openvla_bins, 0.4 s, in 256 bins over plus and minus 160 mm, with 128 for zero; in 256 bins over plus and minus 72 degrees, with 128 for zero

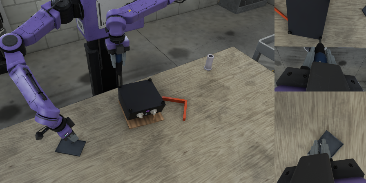R -280 202 1070, 26 55 79, 61 54 -58, 12. L -86 -130 1107, -1 73 68, -94 22 -25, 34. Base. Camera 919, 1 -73 -68

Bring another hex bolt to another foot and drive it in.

128 128 128 128 128 128 31 128 127 127 128 128 128 0 128 128 128
